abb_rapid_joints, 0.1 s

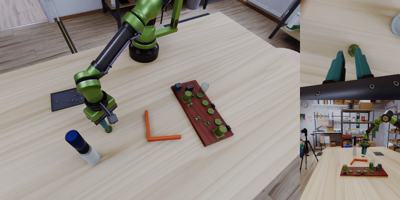R joints 19 49 -46 89 30 70 58, 339 -351 42, 13 6 -99, 35 -93 -1, 24. Camera 622 -380 588, -45 34 -83, 52 85 7
MoveAbsJ [19.3,49.5,-45.6,89.5,29.9,70.4,58.4], vmax, fine, tool0;
g_MoveTo 24.1;

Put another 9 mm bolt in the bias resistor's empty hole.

MoveAbsJ [15.1,52.8,-48.7,86.0,22.3,72.0,62.2], vmax, fine, tool0;
